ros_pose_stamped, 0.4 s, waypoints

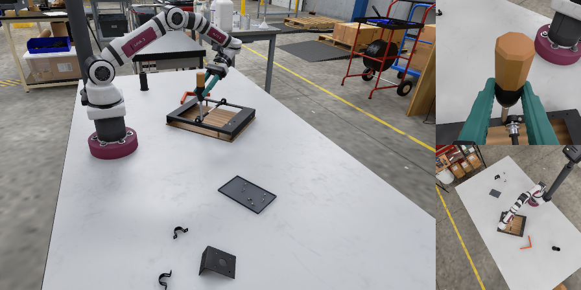R 338 5 177, -70 -45 -55, -54 84 0, 30. Camera 53 -998 575, 29 81 -52, 94 -33 1
pose: {position: {x: 0.3379, y: 0.0047, z: 0.1771}, orientation: {x: 0.245, y: -0.847, z: 0.133, w: 0.453}}
gripper: {position: 0.0303}

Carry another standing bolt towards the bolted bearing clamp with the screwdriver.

pose: {position: {x: 0.3381, y: 0.0048, z: 0.1752}, orientation: {x: 0.246, y: -0.847, z: 0.133, w: 0.453}}
gripper: {position: 0.0000}
